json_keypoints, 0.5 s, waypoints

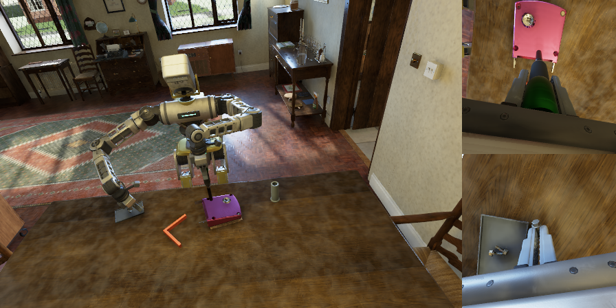R 396 -315 64, -18 28 -94, 78 63 3, 5. L 470 59 282, -1 3 -100, 100 7 0, 34. Base. Camera 1372 162 987, -82 2 -57, 10 99 -11
{"right": {"points": [418.1, -347.9, 177.5, 386.3, -322.6, 63.9, 405.6, -307.0, 64.7]}, "left": {"points": [470.9, 56.1, 402.0, 497.0, 61.3, 281.9, 443.2, 57.3, 282.2]}, "base": [0.0, 0.0, 0.000]}

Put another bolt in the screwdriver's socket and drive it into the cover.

{"right": {"points": [456.3, -274.1, 170.7, 406.5, -214.9, 78.4, 422.8, -203.3, 79.2]}, "left": {"points": [451.9, -11.0, 429.3, 461.6, -8.2, 309.3, 441.6, -6.6, 309.4]}, "base": [0.1, -0.1, 0.000]}
